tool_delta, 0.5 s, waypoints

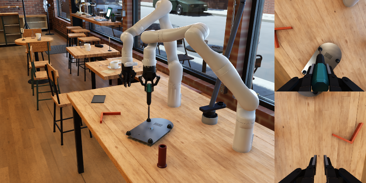R -67 616 1812, 0 100 0, -89 0 -45, 18. L 73 571 1591, 0 100 -1, 100 0 -3, 27. Camera 1576, 0 35 94, 100 0 0

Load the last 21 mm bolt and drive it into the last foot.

R500500500 L501500501500500500490
